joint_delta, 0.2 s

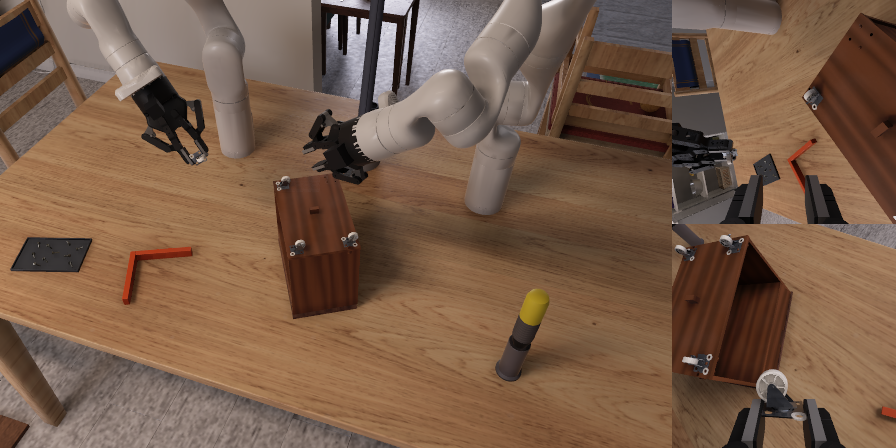R joints -73 18 -67 120 -30 51 61, 400 -231 273, 18 61 -77, 60 -69 -40, 24. L joints -11 26 -30 92 -39 74 17, 420 37 342, -27 -72 -64, 21 60 -77, 26. Camera 1150 309 967, -67 -22 -71, -32 95 1

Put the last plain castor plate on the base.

R502490432527450444572490 L499500500501499499501500
